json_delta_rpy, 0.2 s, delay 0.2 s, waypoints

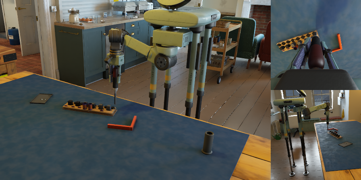R 539 -159 200, 0 0 -100, 2 100 0, 30. Base. Camera 1696 678 707, -79 -48 -37, -53 85 2

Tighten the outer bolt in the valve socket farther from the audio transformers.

{"arm": {"position": {"x": 4.9, "y": 1.9, "z": -7.6}, "rotation": {"roll": 0.0, "pitch": -0.1, "yaw": 0.0}, "grip": 0.00}, "base": {"forward": 0.0, "left": -0.1, "turn_left": 0.0}}
